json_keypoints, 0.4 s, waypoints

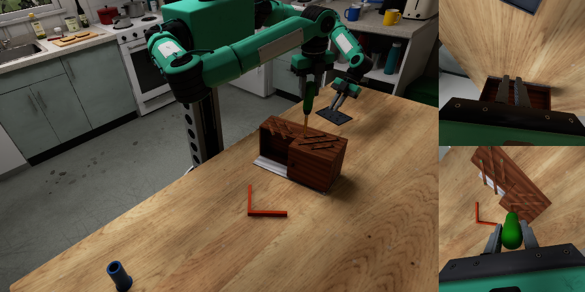R 574 -54 1121, 0 0 -100, 47 88 0, 34. L 493 283 881, -11 -60 -79, 99 -4 -10, 11. Base. Camera 1002 -740 1544, -63 47 -61, 65 75 -10
{"right": {"points": [574.1, -54.3, 1241.2, 561.4, -78.0, 1121.2, 587.0, -30.5, 1121.2]}, "left": {"points": [505.8, 355.3, 975.9, 508.6, 282.4, 879.3, 477.4, 283.8, 882.5]}, "base": [0.0, 0.0, 0.000]}

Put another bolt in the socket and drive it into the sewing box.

{"right": {"points": [573.0, -67.8, 1231.6, 568.1, -77.2, 1111.6, 577.8, -59.2, 1111.6]}, "left": {"points": [458.3, 373.9, 966.5, 468.0, 330.8, 853.8, 436.7, 328.5, 856.4]}, "base": [0.0, 0.0, -0.001]}
